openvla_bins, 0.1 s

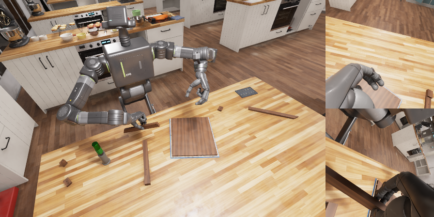R -116 104 910, 47 68 56, 23 -71 67, 7, tips 15 36 124, 23 58 126, 6 57 125, -10 43 56, -22 42 50. L 151 -49 787, -55 78 29, -73 -62 28, 48, tips 15 -15 124, 24 -78 125, 6 -78 125, -10 -40 66, -21 -39 60. Base. Camera 850, -7 -72 -69

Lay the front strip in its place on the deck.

140 127 121 129 143 129 0 128 128 128 128 128 128 128 128 128 128 128 128 128 128 128 129 137 131 125 115 131 128 128 128 128 128 128 128 128 128 128 128 128 128 128 128 128 128 128 128
